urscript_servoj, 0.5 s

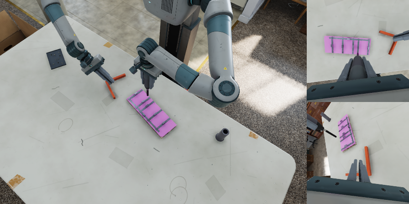R joints 81 41 -117 105 -65 32 -5, 490 -72 64, -16 63 -76, 65 -51 -57, 8. L joints 73 40 -82 133 -101 97 -89, 434 155 182, -1 0 -100, -1 -100 0, 37. Torso joints 751. Base. Camera 890 501 1056, -39 -26 -88, -60 80 3
servoj([1.4086, 0.7160, -2.0416, 1.8390, -1.1336, 0.5627, -0.0794]) # right
rq_move(239) # right
servoj([1.2823, 0.7011, -1.4322, 2.3145, -1.7614, 1.6843, -1.5594]) # left
rq_move(180) # left
set_torso([0.751])
set_base([0.000, 0.000, 0.0000])

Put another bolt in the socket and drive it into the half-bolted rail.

servoj([1.6062, 0.8546, -2.2385, 1.8580, -1.2005, 0.6660, 0.5604]) # right
rq_move(237) # right
servoj([1.2930, 0.6997, -1.4269, 2.3175, -1.7477, 1.6896, -1.5547]) # left
rq_move(254) # left
set_torso([0.746])
set_base([0.000, 0.000, -0.0004])
